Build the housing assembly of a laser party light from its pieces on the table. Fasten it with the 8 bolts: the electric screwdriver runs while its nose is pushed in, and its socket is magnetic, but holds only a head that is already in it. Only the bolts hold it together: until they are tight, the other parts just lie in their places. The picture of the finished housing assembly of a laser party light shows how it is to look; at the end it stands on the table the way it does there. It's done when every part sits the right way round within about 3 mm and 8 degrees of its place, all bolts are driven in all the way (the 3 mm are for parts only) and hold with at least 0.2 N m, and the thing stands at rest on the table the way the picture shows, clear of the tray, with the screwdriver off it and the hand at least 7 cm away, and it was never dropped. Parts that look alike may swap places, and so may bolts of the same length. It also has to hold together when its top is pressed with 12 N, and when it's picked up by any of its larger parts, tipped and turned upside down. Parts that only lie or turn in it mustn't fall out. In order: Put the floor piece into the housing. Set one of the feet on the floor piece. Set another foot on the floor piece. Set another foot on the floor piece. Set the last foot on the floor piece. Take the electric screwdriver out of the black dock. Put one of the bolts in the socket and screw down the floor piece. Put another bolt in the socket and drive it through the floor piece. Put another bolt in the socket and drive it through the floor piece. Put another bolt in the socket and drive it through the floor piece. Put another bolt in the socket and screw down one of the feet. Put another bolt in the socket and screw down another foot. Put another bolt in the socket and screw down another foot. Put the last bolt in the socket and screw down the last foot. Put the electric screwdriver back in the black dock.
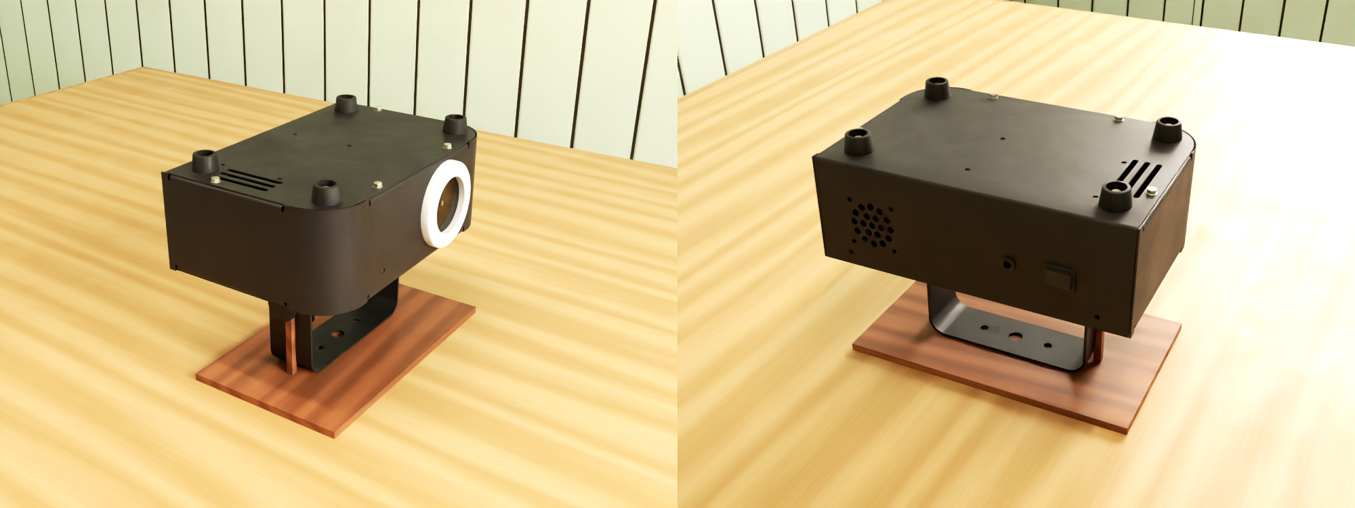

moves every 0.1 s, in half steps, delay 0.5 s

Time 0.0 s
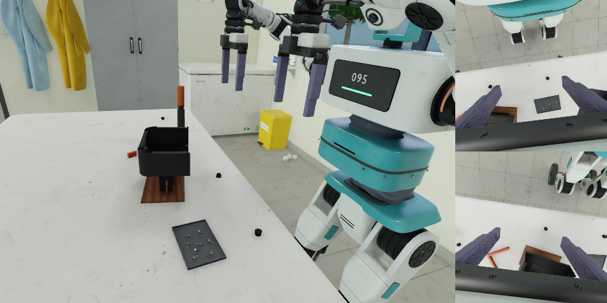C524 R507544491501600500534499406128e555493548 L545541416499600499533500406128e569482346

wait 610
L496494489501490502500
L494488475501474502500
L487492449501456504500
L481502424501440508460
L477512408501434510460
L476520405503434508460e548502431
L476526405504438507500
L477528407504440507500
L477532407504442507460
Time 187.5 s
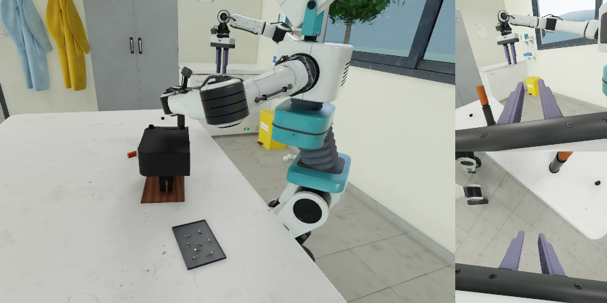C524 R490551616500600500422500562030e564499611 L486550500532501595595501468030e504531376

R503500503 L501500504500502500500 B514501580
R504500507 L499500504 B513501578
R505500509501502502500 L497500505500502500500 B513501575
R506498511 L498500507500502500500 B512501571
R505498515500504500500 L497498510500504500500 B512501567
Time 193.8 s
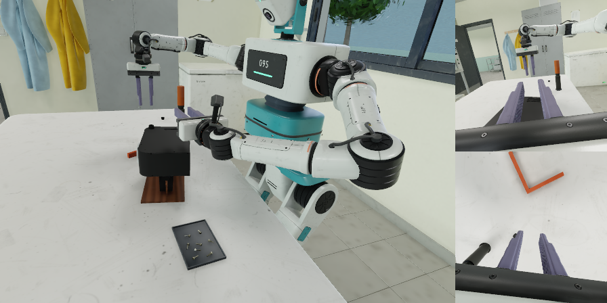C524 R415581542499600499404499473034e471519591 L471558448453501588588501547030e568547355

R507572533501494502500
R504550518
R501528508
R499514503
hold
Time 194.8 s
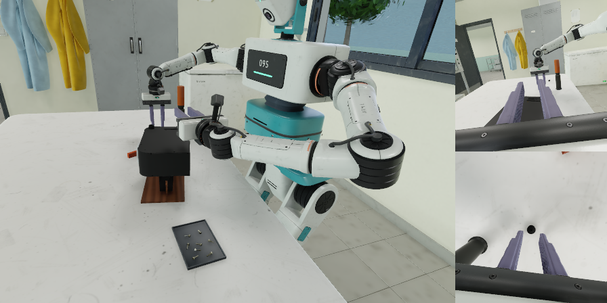C524 R421615563500600500406500466034e483527601 L471558448453501588588501547030e568547355

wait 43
R501504497
R504510492
R503516490
R503524490
R504524494
R501518497
R500510500
hold
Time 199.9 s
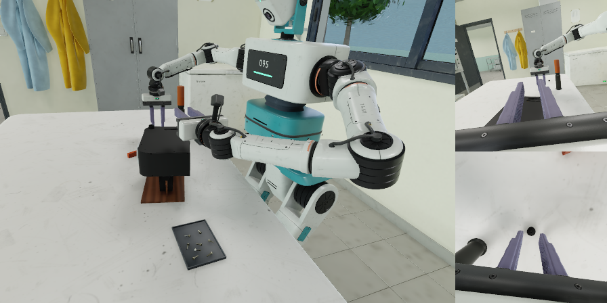C524 R422616562500600500406500466034e483527600 L471558448453501588588501547030e568547355

hold
R500498500500500500466
hold
hold
hold
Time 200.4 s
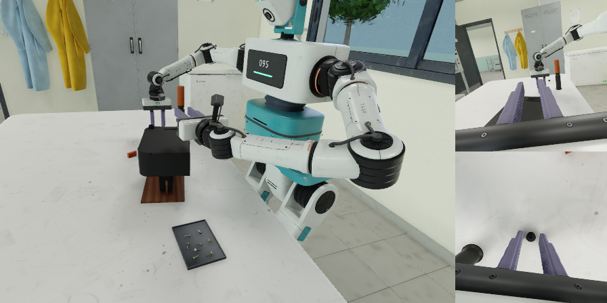C524 R422621561500600500406500466034e481527599 L471558448453501588588501547030e568547355

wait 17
R499494498
R501482497
R506462487492500496500
R514444472484498491500
R521436451474498486500
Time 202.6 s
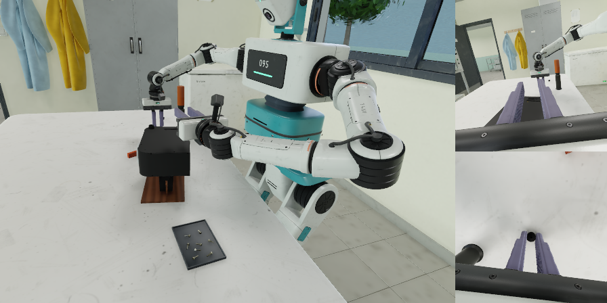C524 R422621561500600500406500466018e481527599 L471558448453501588588501547030e568547355

R529438431468496481500
R536442418466496480500
R537444411464496481500
R537446409464496482500
R537448409464498482500
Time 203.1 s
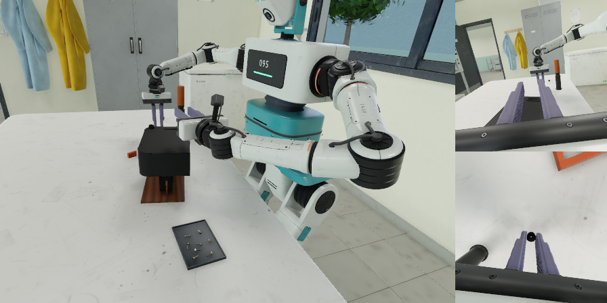C524 R424611556504600492406501465018e483526601 L471558448453501588588502547030e568547355

R538452407464498482500
R538454407465496484500
R539454409465496484500
R539454409465498484500e487492492
R537454409465498484500
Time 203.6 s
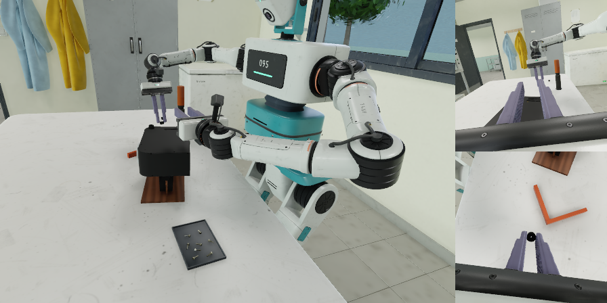C524 R433596533521590461408505461018e483526600 L471558448453501588588501547030e568547355

R539452409467498484500
R538454407467498484500
R536454407465500484500e477494482
R537454409465500484500 Le502504499
R537456411466500486500e473498475
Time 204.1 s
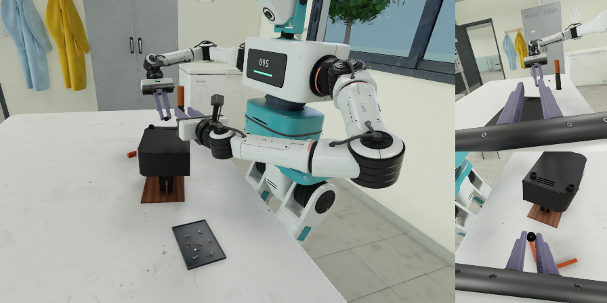C524 R444583508534569436410505457018e480525598 L471558448453501588588502547030e568546355

R537456411466500486500 Le501506497
R537454411466500486500e465500465
R539458411465500484500 Le501506497
R537460411466500486500e459514453
R532474426470500487500
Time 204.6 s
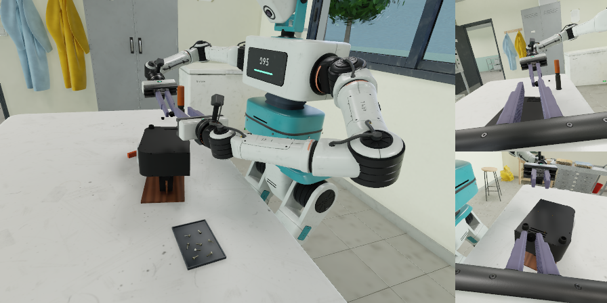C524 R454571483544541420411505454018e473525593 L471558448453501588588501547030e568546355

R524478445478502493500
R515490470488502496500
hold
hold
hold
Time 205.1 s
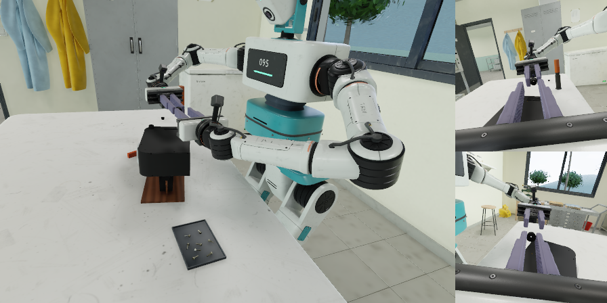C524 R464560459548507412412502452018e464528583 L471558448453501588588501547030e568547355

hold
hold
hold
hold
hold
hold
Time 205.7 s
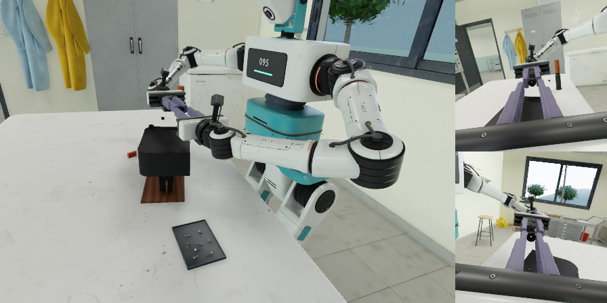C524 R467558454547499412412501453018e460531579 L471558448453501588588501547030e568547355

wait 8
L499498504
L497498510
L493498517
L492498520
L493500517
L495500510
hold
hold
L500500500500500500470
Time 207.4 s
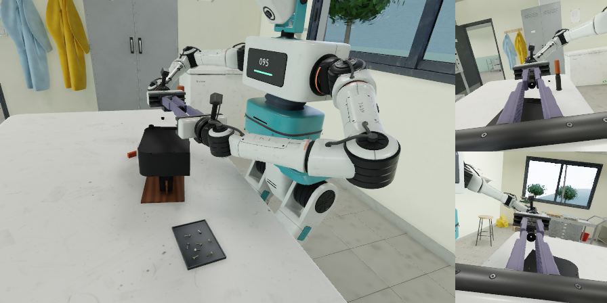C524 R467558454547499412412501453018e460531579 L470557451453501588588502547030e566547356

hold
hold
hold
hold
hold
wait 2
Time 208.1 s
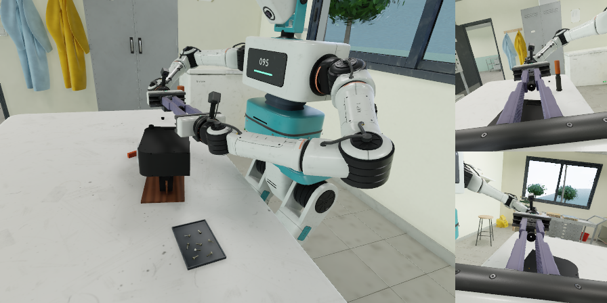C524 R467558454547499412412501453018e460531579 L469557453453501588588501547026e564548356

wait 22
R502500499500498500514
R502500499500498500512
R502500499
hold
hold
R496500508 L501502497497500499500
R489502523502500499500 L505502490494500500500
R478506548507502502500 L508506480480502498500
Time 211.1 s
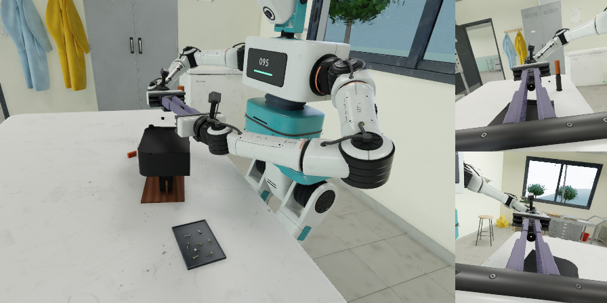C524 R467558454547499412412501453019e460531578 L469557453453501588588501547017e565548356

R470514574516500505504 L510512473461502496500
R466520592523500507500 L509518471447504495500
R464524599526500508500 L504520469441506493500e483380493
R467528602529500509500e547484545 L502520470438510491500
R470530603529500509500 L502522468435512490500
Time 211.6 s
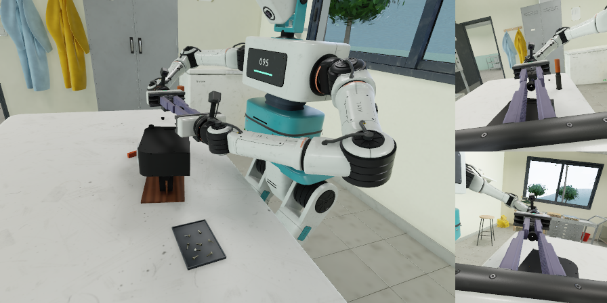C524 R466558456548500412412501452030e461530580 L469558452453503588588502547017e565546356

R470532605528502507500 L501522466435514490500
R470528603526502508500 L499518466437516490500e453390548
R470530603526500508500 L499520466439518487500
R470530603526500508500 L500518468440518484500
R470528603526502508500 L502516468442520484500
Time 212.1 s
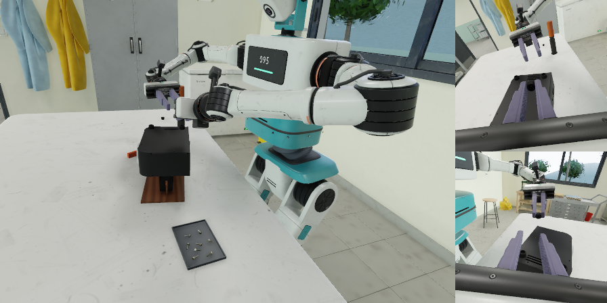C524 R457563480546521414411505454034e472525593 L471562444458545579591518537017e562519353

R468530606526502508500 L504520467443522481500
R466532606526502508500 L503520472447524480500e433454582
R466534606526502508500e513506506 L502522476451522479500
R468532606524502509500 L502522482463518483500
R468530606525502511500 L502520489478510491500
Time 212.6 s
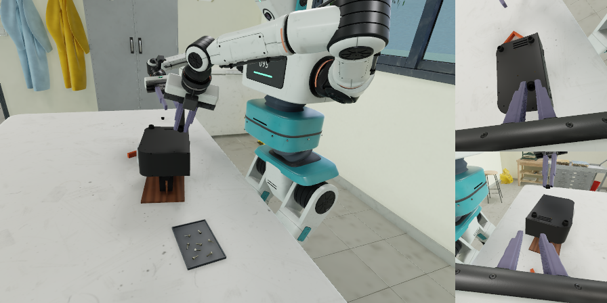C524 R449571508542544421410509457034e484526601 L471567435476586545597522510017e549492366

R468530604527502510500 L502514493490504495500
R468532604527502510500 L501510497
R466534606527502510500
R466534606527504510500
R468534606527504510500
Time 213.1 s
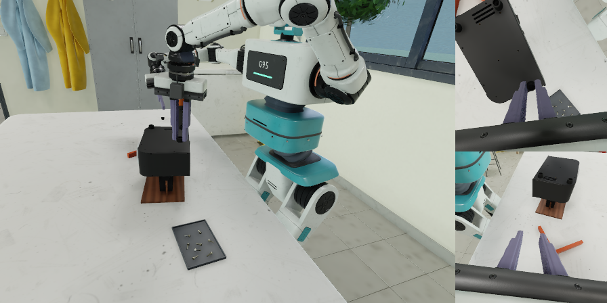C524 R440580537536564432408512462034e489527604 L472572428498600503599502484017e533483386

R468534606525504511500
R468536604525504511500
R468536606527504512500
R466536606528504514500
R466536606528504514500
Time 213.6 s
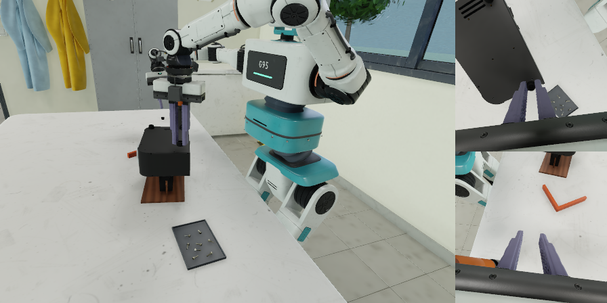C524 R432588566527581448406512468034e489526604 L472574427500600499598499482017e531483388

R466538606528504514500
R468542606530506513500
R469546601530506513500
R470552592530504515500e487498492
R475548570523504513500
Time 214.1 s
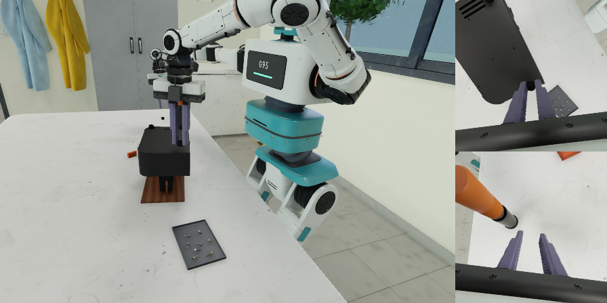C524 R424597594517593468404509475034e487526603 L472574427500600499598500482017e531483388

R484538541516502509500
R492526520 L500502500
R496514506503500503500
R496506501
hold
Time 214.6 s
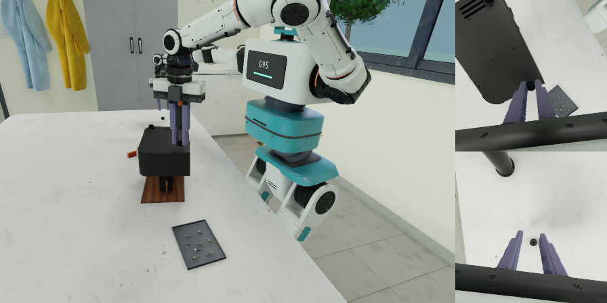C524 R416608622505600492402503482034e482527600 L472574427500600499598500482017e531483388

hold
hold
hold
hold
hold
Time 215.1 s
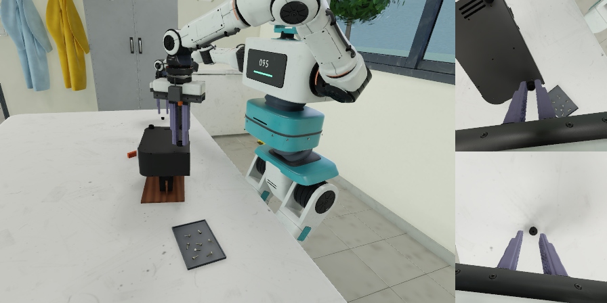C524 R414615627500600499401500483034e481527599 L472574427500600499598500482017e530482388

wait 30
R499506496 L501502502
R497512492 L502506506
R497520492 L504512507
R498526494 L505516509
R498524494 L504516507
R499516498500500500466 L503514503
L501510502
R500502500 L500506500500500500514
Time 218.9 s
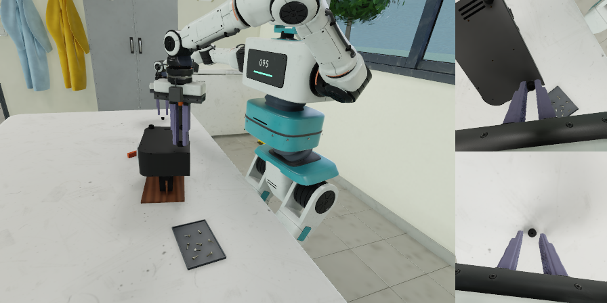C524 R414616626500600499401500483034e481528599 L472575428500600499598500482017e530483388

L500502500500500500513
hold
hold
hold
hold
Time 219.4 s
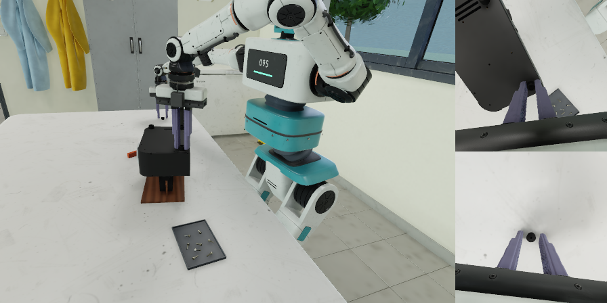C524 R413621625500600499401500483031e479529598 L473579429500600499598499482017e529484388

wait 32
R500498500 L500498500
R500488500 L500488500
R503474495499500498500 L501476502503500501500
R506456475492498496500 L498466507513494506500
R513444451485496492500 L498464511525488513500
R522440429477496489500 L497468516540482518500
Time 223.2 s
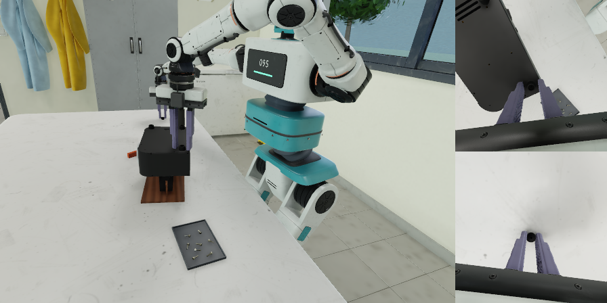C524 R413621625500600499401500483018e479529598 L473579429500600499598500482030e529484388

R529446412474494486500 L499476522551478521500e570528419
R531452403472494486500 L498480526556476521500
R530456401474494486500 L498482526557476519500
R532458401475496487500 L499482528560480516500
R532460401475496487500 L501480527562482515500
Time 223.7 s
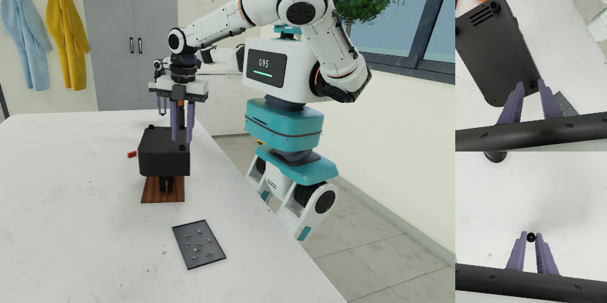C524 R415612620503600494402502481018e482527600 L473572430495600508599506487030e534483383

R532462401473496488500 L502478525561482513500
R531464399473496490500 L501478523563484510500
R531464399475496489500 L499480523564488508500
R533462398475496489500 L499478523564490508500
R530464397475496489500 L499478523564492508500
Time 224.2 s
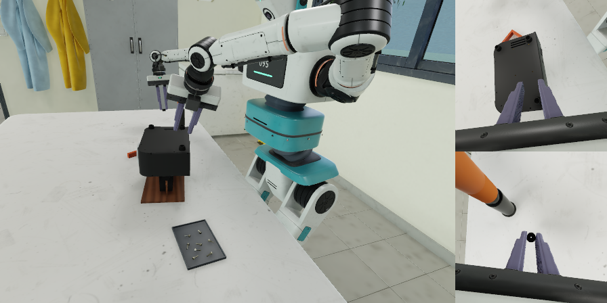C524 R423599595515595472403508475018e487525603 L472567437472580552596523516030e553496362

R529466399475496489500 L499478522561494507500
R529466397476496491500 L495484516548496505500e511590515
R529466397476496491500e497506499 L496488514533498504500
R529466399476496491500 L499492511518500502500
R527464400474498492500 L499498504
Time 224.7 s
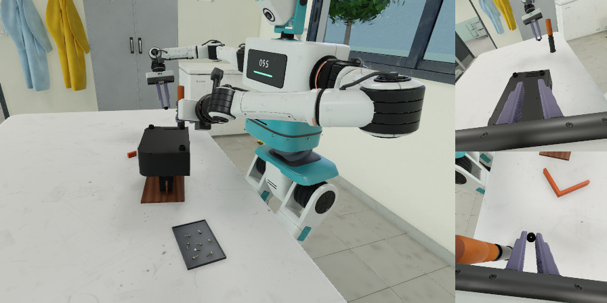C524 R431589568525584452406511469018e489524604 L473561443456536582590515541030e567526352

R528464402474498492500
R530468401476498491500
R529468399476498491500
R529468399476498491500
R530468401476498491500
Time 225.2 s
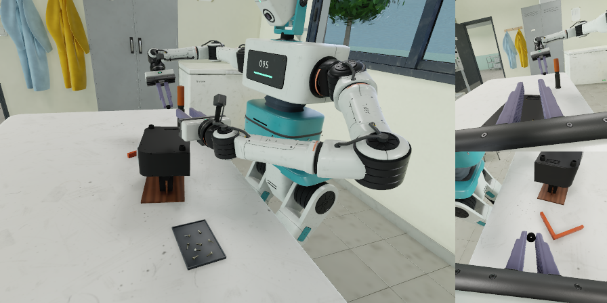C524 R439580540534570437408512463018e489525604 L472558447453502588588501547030e570547355

R531468403474498492500
R531470403475498494500e473500482
R530472401477500493500
R531474399477500493500
R529476399474500492500e460512469
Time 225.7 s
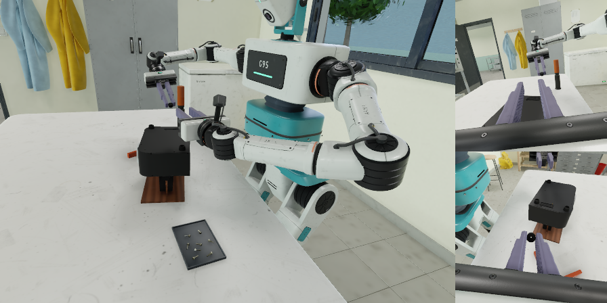C524 R447570513541551425410510458018e485526601 L472558447453502588588501547030e570547355

R530476401474500492500
R530478401474500492500
R532484402472500493500e454526452
R531490409475500494500
R522498429482502496500
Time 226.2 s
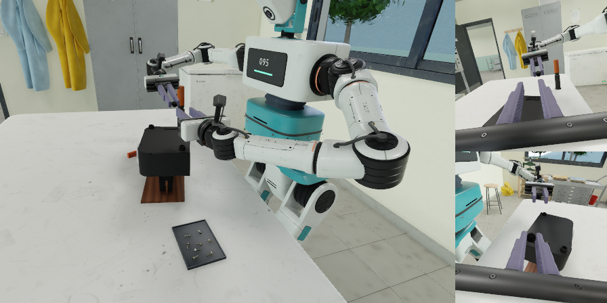C524 R456562486545530416411507454018e477527596 L472558447453502588588501547030e570547355

R516504454487502498500
R507504478493502498500
hold
hold
hold
